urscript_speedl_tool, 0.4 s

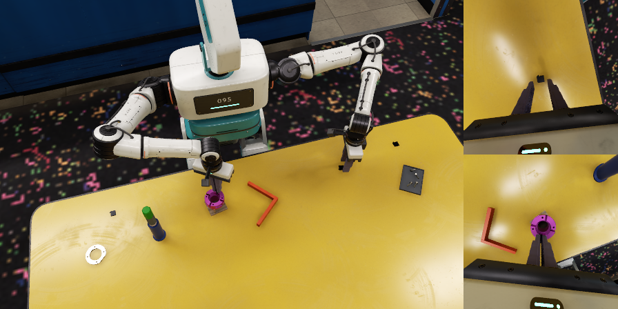R -116 1282 689, 1 100 2, -94 0 35, 4. L 374 1347 815, 0 100 0, 1 0 100, 36. Base. Camera 1379, -4 84 54, 100 5 0

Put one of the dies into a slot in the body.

speedl(in_tool([0.000, 0.000, 0.006, 0.00, 0.00, 0.00]), a=5) # right
rq_move(255) # right
speedl(in_tool([0.000, 0.000, 0.000, 0.00, 0.00, 0.00]), a=5) # left
rq_move(182) # left
set_base([0.000, 0.000, 0.000])
